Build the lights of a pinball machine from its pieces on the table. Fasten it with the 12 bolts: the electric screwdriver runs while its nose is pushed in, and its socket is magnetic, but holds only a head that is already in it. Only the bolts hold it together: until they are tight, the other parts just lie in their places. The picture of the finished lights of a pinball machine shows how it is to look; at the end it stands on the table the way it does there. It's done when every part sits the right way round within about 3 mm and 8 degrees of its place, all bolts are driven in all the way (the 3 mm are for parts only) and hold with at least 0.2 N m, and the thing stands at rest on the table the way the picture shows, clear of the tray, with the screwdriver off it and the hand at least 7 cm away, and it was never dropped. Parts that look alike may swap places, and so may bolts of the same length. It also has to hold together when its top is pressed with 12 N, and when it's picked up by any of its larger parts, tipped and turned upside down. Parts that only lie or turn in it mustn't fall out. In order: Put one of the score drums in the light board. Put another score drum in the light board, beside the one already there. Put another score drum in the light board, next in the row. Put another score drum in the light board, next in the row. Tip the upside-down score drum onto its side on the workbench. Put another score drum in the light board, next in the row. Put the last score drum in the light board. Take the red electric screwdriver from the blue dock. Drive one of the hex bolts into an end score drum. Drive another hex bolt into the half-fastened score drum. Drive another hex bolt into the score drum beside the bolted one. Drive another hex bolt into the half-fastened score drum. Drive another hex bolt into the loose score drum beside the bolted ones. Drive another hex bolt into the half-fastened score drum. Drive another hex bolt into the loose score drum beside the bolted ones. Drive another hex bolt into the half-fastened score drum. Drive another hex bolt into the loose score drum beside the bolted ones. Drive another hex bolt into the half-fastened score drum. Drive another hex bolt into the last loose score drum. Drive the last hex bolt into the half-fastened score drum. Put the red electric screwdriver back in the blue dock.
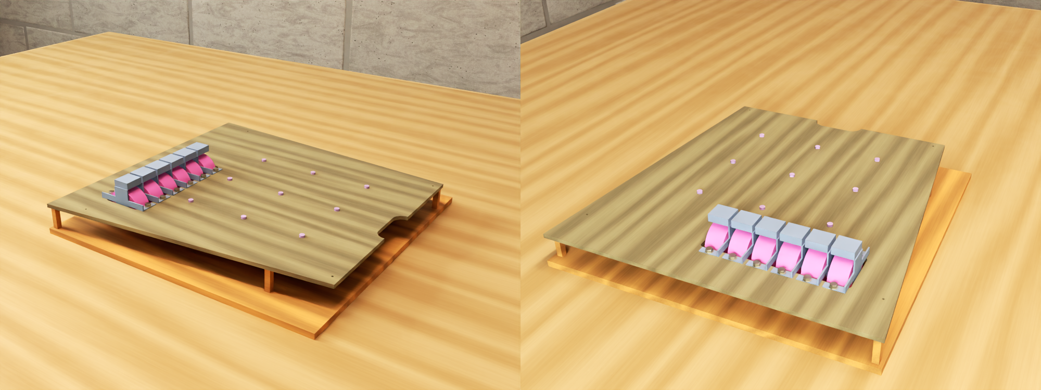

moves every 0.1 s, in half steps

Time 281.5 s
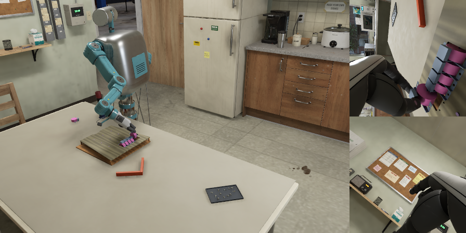C525 R309662920420548535456412520072t515487623i515605624m506544574e431666898 L433704633540578547422502562005t516468625i515440626m506456565e404654698

hold
hold
hold
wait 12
L500504500500500502500
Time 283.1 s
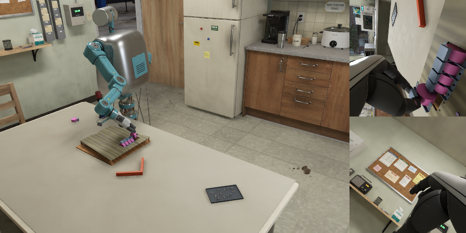C525 R309662920420548535456412520072t515487623i515605624m506544574e431666898 L433704633540578547422502562005t516468625i516440625m506456566e404654698

L500510500
L500512498
L500512498500498502500
L500510498
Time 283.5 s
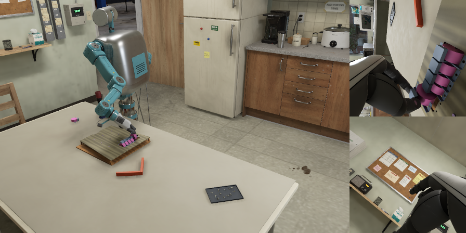C525 R309662920420548535456412520072t515487623i515605624m506544574e431666898 L433706633539579548422501562005t516468625i516440625m506456566e403655697

L500510500
L500512500
L498512500
L498512498
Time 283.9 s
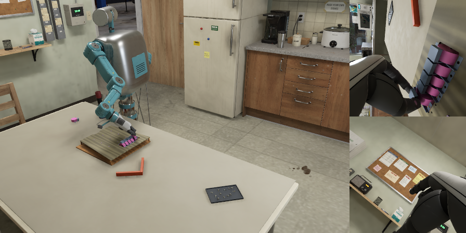C525 R310662920420548535456412520072t515487623i515605624m506544574e431666898 L432708633538579548421500562005t516468625i516440625m506456566e402655697

L500512498
L500508500
L500504500
hold
